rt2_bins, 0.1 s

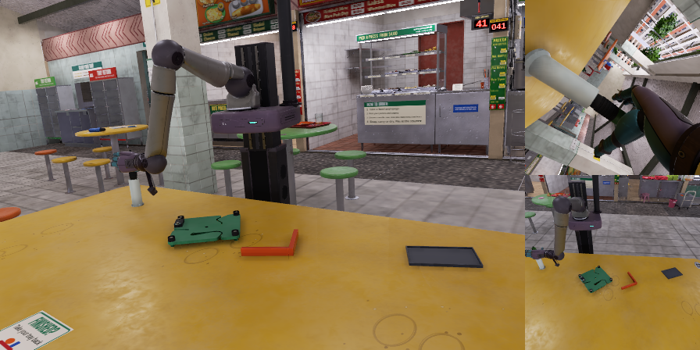R 293 -372 159, -85 -52 -6, 53 -85 -2, 96, tips 15 -12 123, 21 102 125, 4 106 125, -13 107 122, -28 104 102. Base. Camera 1481 742 421, -88 -42 -22, -41 91 -8

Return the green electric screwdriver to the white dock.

0 139 134 128 128 128 128 0 128 128 128 128 128 128 128 128 128 128 128 128 128 128 128 128 128 128
